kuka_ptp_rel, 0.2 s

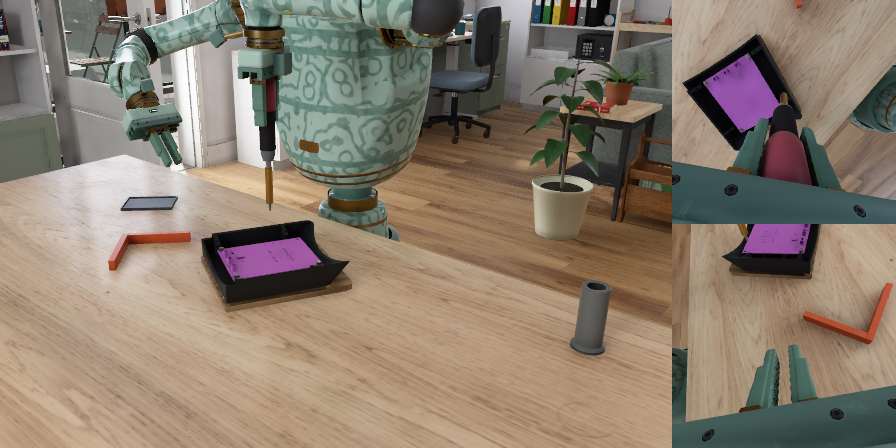R joints 68 58 -77 115 -97 55 -55, 439 -122 897, 6 71 -70, 100 -9 0, 12. L joints 109 43 -90 118 -117 111 -30, 424 157 1023, 1 -2 -100, -94 -34 0, 34. Torso joints 292. Base. Camera 1222 1035 1284, -69 -62 -37, -66 75 0

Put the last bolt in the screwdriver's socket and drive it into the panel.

R: PTP_REL {A1 2.41, A2 1.34, A3 -1.63, A4 2.47, A5 -4.45, A6 3.98, A7 2.89}
L: PTP_REL {A1 -1.37, A2 6.58, A3 -1.25, A4 4.97, A5 -1.31, A6 -1.57, A7 -0.98}
L: GRIP(24.0)
